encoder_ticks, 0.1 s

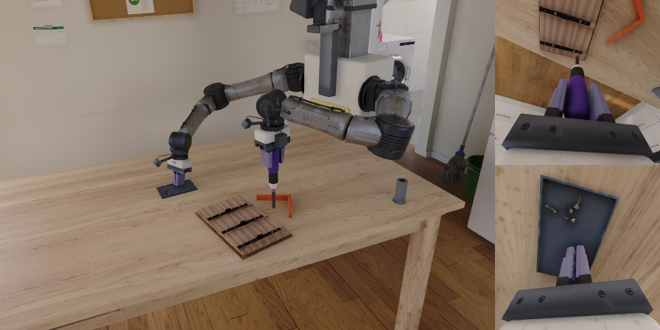R joints 73 47 -93 79 77 -62 22, 614 -330 23, 20 6 -98, 24 -97 -1, 3. L joints 90 40 -77 100 92 -102 -28, 530 185 276, 0 -1 -100, -100 -2 0, 34. Torso joints 437. Base. Camera 1193 999 763, -52 -74 -43, -81 59 -4
2880,2583,990,2951,2923,1347,2295,3,3068,2498,1167,3188,3100,889,1731,34,437,0,0,2048

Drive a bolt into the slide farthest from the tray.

2879,2580,990,2953,2920,1348,2300,5,3069,2498,1167,3188,3100,888,1730,1,437,0,0,2048
